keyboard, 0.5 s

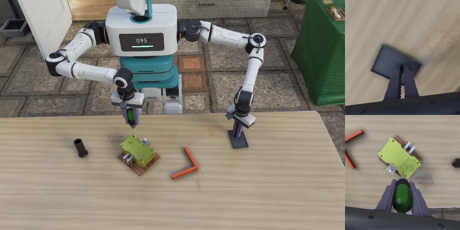R -205 964 828, 0 100 1, -99 0 16, 32. L 299 1154 892, 0 100 0, -67 0 74, 8. Base. Camera 1173, -2 75 67, 100 3 0

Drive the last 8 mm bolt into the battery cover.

R> x32 L> f4 w1
